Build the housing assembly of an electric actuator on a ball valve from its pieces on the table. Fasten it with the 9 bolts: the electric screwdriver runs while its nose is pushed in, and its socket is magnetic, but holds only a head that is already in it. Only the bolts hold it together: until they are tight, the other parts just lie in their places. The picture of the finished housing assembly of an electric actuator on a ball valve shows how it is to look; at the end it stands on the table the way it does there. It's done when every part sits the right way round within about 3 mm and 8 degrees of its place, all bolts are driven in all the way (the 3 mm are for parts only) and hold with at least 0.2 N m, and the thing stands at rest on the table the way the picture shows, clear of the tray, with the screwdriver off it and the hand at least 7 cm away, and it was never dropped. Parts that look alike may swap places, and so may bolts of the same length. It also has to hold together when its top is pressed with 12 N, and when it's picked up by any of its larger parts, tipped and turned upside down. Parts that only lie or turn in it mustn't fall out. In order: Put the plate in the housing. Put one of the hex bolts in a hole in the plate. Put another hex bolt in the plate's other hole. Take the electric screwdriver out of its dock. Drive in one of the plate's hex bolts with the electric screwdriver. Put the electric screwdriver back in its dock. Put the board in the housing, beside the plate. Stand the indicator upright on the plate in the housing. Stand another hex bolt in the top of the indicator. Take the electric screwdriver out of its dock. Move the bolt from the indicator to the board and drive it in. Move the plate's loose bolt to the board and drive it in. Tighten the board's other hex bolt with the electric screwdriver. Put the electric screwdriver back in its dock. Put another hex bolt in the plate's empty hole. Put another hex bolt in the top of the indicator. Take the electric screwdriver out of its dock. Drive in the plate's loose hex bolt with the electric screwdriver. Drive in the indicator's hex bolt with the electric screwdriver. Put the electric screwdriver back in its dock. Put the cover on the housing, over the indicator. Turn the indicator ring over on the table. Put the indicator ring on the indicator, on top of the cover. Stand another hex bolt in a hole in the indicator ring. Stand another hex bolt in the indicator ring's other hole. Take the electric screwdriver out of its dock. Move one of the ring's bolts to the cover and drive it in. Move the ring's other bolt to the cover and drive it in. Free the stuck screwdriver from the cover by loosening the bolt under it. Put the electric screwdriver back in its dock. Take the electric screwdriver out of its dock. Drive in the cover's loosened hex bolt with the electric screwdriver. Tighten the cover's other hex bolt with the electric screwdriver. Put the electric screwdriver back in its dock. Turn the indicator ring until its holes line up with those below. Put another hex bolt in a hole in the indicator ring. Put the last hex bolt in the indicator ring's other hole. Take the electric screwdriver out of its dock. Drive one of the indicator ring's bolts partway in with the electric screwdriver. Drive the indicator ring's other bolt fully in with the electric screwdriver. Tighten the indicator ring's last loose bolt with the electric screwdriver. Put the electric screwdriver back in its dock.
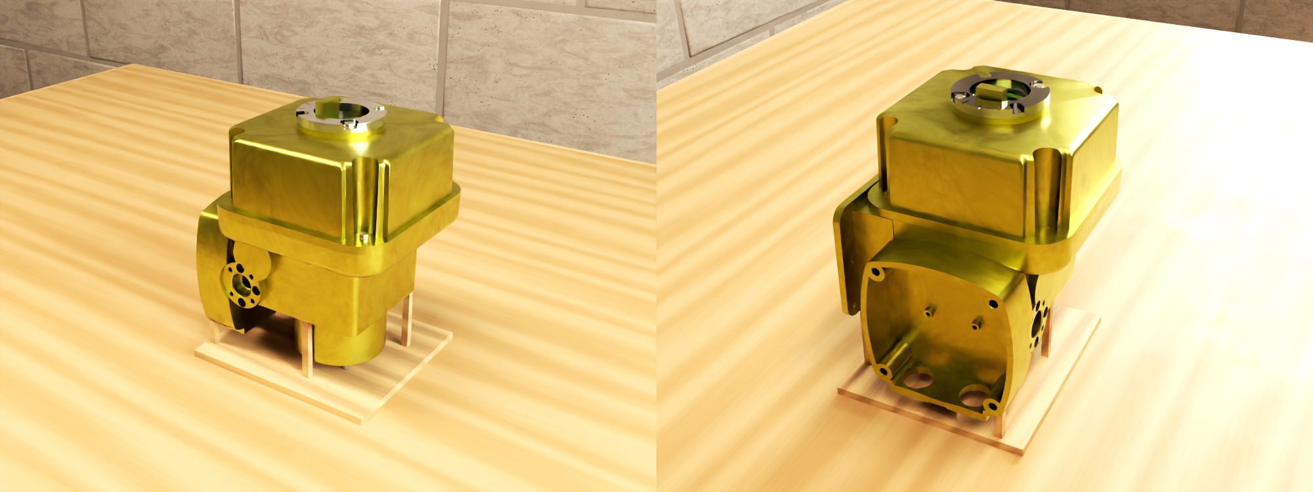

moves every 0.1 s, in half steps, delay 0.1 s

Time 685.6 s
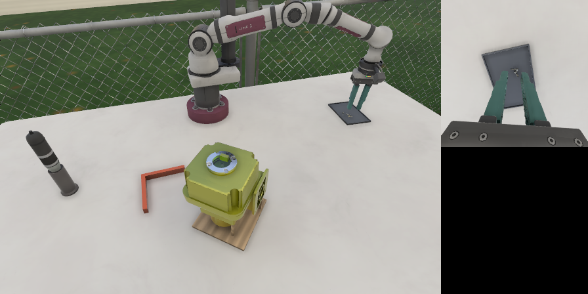C541 R623632448500600501401499516022

R500538496
R501530497
R500522500
R500514500
R500508500
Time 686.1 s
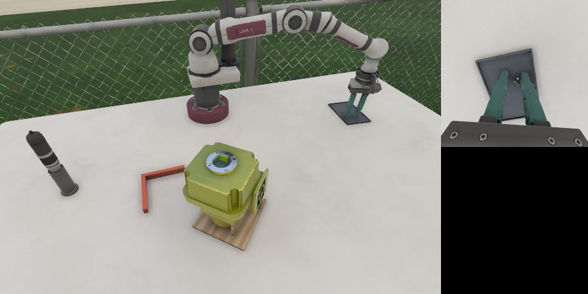C541 R622639448500600501401499516022

R500504500
hold
R500500500500500500478
hold
hold
hold
